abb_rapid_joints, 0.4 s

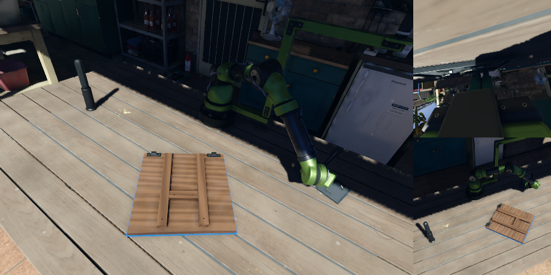R joints -53 62 13 73 15 88 23, 80 487 24, -81 12 -57, -15 -99 0, 6. Camera 792 431 593, -67 -40 -62, -57 82 8
MoveAbsJ [-53.0,61.6,13.3,72.9,14.5,88.2,22.6], vmax, fine, tool0;
g_MoveTo 6.0;

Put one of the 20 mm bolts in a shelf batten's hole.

MoveAbsJ [-53.1,51.9,9.7,77.9,11.4,86.7,26.4], vmax, fine, tool0;
g_MoveTo 0.0;
